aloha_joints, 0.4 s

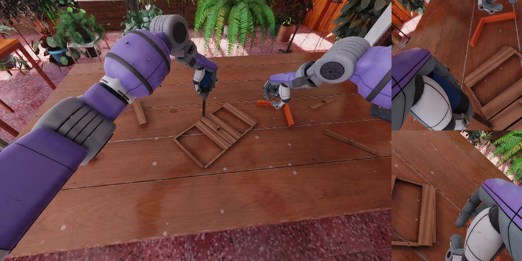R joints 119 68 -94 103 70 -50 29, 572 -297 133, 0 0 -100, 98 21 0, 5, tips 17 33 107, 18 61 108, 7 44 74, -10 40 66. L joints 99 3 -48 60 59 -75 -18, 639 -77 155, 0 0 -100, -51 86 0, 27, tips 15 -26 124, 21 -68 125, 3 -67 124, -13 -64 122. Torso joints 365. Base. Head -5 50. Camera 182 -6 480, 64 -5 -77, -8 -100 0
[1.727, 0.049, -0.830, 1.054, 1.033, -1.306, -0.306, 0.28, 0.015, -0.026, 0.124, 0.021, -0.068, 0.125, 0.003, -0.067, 0.124, -0.013, -0.064, 0.122, 2.074, 1.191, -1.649, 1.790, 1.229, -0.877, 0.513, 0.05, 0.017, 0.033, 0.107, 0.018, 0.061, 0.108, 0.007, 0.044, 0.074, -0.010, 0.040, 0.066, 0.365, 0.000, 0.000, 0.000, -0.084, 0.873]

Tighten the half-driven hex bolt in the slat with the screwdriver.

[1.718, 0.050, -0.830, 1.054, 1.030, -1.299, -0.310, 0.12, 0.018, -0.056, 0.113, 0.020, -0.051, 0.120, 0.005, -0.060, 0.122, -0.013, -0.064, 0.122, 2.074, 1.192, -1.649, 1.791, 1.229, -0.877, 0.514, 0.05, 0.017, 0.033, 0.107, 0.018, 0.061, 0.108, 0.007, 0.044, 0.074, -0.010, 0.040, 0.066, 0.366, 0.000, 0.000, 0.000, -0.086, 0.872]
